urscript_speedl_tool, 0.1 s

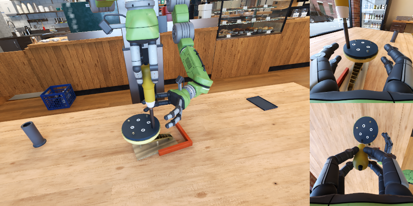R -29 142 351, 0 100 0, -2 0 100, 8, tips 19 -12 145, 18 12 144, -18 11 144, -18 -12 144. L -16 303 417, -78 11 -61, -62 0 79, 110, tips 19 63 147, 18 -63 147, -18 -62 147, -18 62 147. Base. Camera 437, -4 53 85, 100 7 0

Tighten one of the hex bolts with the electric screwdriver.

speedl(in_tool([0.000, 0.000, 0.000, 0.00, 0.00, 0.00]), a=5) # right
rq_move(255) # right
set_thumb([0.000, 0.000, 0.000]) # right
set_index([0.000, 0.000, 0.000]) # right
set_middle([0.000, 0.000, 0.000]) # right
set_ring([0.000, 0.000, 0.000]) # right
speedl(in_tool([0.000, 0.000, 0.000, 0.00, 0.00, 0.00]), a=5) # left
rq_move(34) # left
set_thumb([0.000, 0.000, 0.000]) # left
set_index([0.000, 0.000, 0.000]) # left
set_middle([0.000, 0.000, 0.000]) # left
set_ring([0.000, 0.000, 0.000]) # left
set_base([0.000, 0.000, 0.00])
